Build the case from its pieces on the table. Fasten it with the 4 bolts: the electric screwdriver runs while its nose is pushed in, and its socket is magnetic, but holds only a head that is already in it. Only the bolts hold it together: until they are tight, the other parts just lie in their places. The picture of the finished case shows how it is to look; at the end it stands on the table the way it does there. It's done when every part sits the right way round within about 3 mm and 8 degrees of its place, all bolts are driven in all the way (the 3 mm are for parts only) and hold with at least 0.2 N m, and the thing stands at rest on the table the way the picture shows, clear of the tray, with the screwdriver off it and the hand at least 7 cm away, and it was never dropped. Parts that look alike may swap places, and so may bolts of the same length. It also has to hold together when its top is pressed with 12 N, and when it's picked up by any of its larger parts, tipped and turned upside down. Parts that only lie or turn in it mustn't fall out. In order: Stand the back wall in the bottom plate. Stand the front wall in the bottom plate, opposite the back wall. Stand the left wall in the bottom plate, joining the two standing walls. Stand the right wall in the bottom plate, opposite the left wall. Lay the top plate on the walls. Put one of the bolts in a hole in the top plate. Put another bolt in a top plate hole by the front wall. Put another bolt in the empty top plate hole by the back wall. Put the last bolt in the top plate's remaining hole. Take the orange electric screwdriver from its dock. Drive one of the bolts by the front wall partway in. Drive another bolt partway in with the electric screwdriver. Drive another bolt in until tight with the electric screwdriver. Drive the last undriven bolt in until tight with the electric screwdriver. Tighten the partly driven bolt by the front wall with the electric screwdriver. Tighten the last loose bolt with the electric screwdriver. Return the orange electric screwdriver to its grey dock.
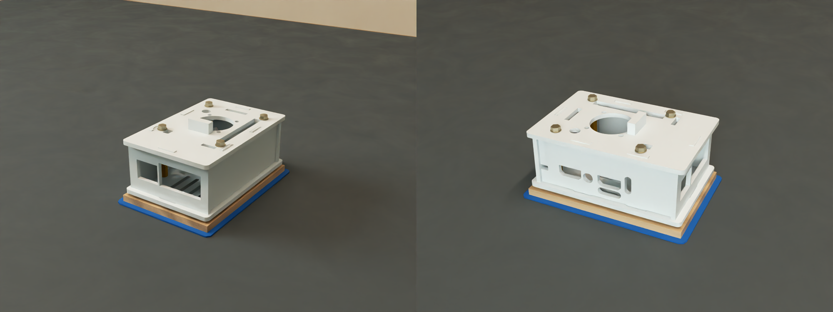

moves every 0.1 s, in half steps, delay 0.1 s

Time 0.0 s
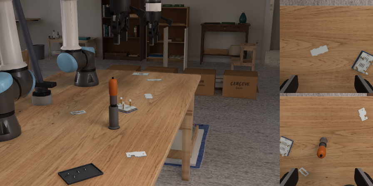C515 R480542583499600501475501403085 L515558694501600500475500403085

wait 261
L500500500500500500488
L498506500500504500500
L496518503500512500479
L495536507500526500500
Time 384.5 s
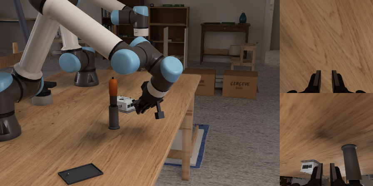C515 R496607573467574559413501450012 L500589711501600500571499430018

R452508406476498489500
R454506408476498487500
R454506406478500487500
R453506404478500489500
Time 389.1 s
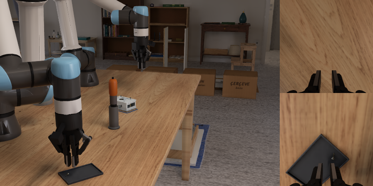C515 R447618490500600501406500535012 L500589711501600500571499430018

R490506501500530500500
R496504501500514500500
R498502500
hold
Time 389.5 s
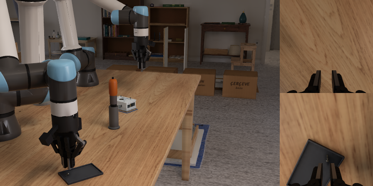C515 R445619490501600501412500547012 L500589711501600500571500430018

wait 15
R500502500
R500508502
R500514502500498500500
R500516500
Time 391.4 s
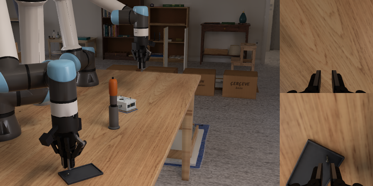C515 R445620490500600501412500547012 L500589711501600500571500430018

R500518500498498500500
R500518500
R498516502
R498510502
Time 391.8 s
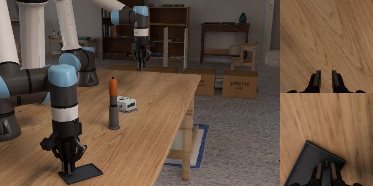C515 R445624490500600501411500546012 L500589711501600500571500430018

R500506500
R500504500
hold
hold
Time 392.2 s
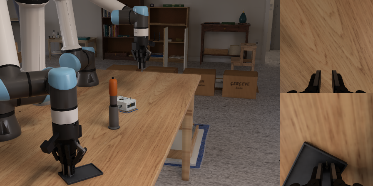C515 R445625490500600501411500546012 L500589711501600500571499430018

hold
hold
hold
R500502500
hold
R500504500
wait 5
R500504500502500500494
hold
hold
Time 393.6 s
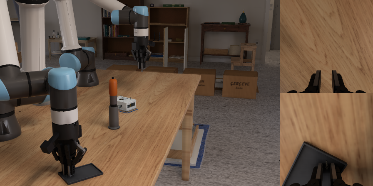C515 R445625490500600501411500546007 L500589711501600500571499430018

R500498500
hold
R500504500
R500506500
